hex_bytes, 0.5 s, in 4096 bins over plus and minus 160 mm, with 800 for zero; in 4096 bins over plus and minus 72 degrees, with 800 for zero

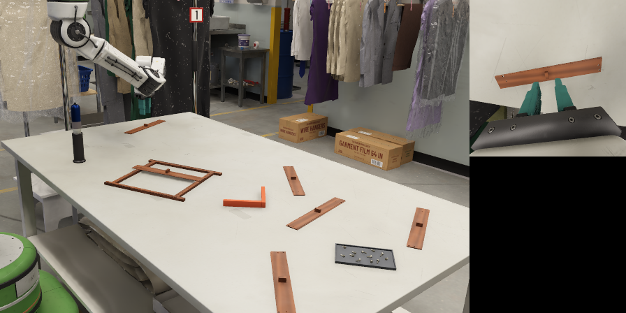R -413 567 2347, 0 100 0, -45 0 -89, 30. Base. Camera 644, 1 32 95, 100 -3 0

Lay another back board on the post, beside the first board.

7FD7E2A087FC801801BF4800800800
